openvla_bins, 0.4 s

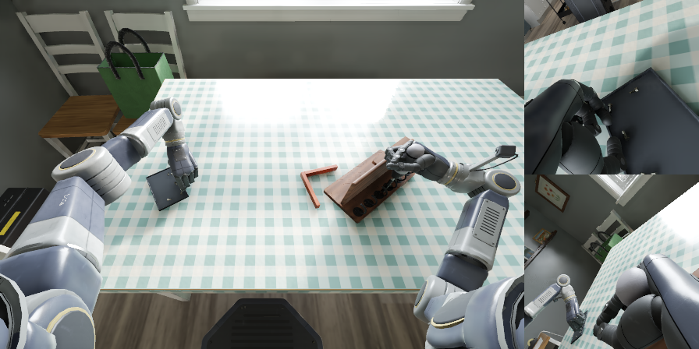R 311 -41 541, -99 13 -9, -15 -79 60, 0, tips 16 21 124, 21 27 114, 6 41 75, -10 38 74, -22 37 73. L -268 33 719, -14 67 73, -48 -69 54, 7, tips 18 -31 106, 18 -63 108, 7 -43 74, -10 -40 66, -22 -39 59. Base. Head 0 53. Camera 597, 0 -60 -80

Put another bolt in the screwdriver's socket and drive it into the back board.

128 126 132 128 128 128 0 128 128 128 128 128 128 128 128 128 128 128 128 128 128 128 122 131 129 128 128 128 20 128 128 129 128 128 128 128 128 128 128 128 128 128 128 128 128 128 128 128 128
